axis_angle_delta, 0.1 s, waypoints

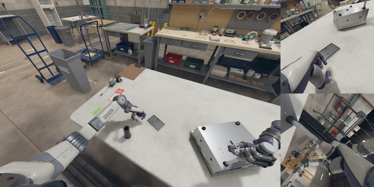R 316 -319 1037, 10 99 -6, -99 9 -12, 0, tips 16 41 123, 17 49 125, 6 41 75, -10 39 73, -22 38 71. L 527 76 801, -32 -18 -93, -50 87 0, 11, tips 17 -29 106, 17 -66 108, 7 -44 74, -10 -41 65, -21 -39 60. Base. Camera 131 12 1466, 71 11 -70, 15 -99 0

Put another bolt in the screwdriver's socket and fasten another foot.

right position: 0.0 0.0 0.1; rotation: -1.00 0.01 0.01 0.3; thumb: 0.7 3.1 -1.6; index: 0.8 -3.3 -2.0; middle: 0.0 0.0 -0.3; ring: 0.0 0.1 -0.7; little: 0.1 0.2 -1.1
left position: -0.1 0.1 0.0; rotation: 0.22 0.07 -0.97 0.5; gripper: 1.1; thumb: 0.0 0.1 0.1; index: 0.0 -0.1 0.0; middle: 0.0 0.0 0.0; ring: 0.0 0.0 0.0; little: 0.0 0.0 0.0
base: 0.0 -0.1 0.0
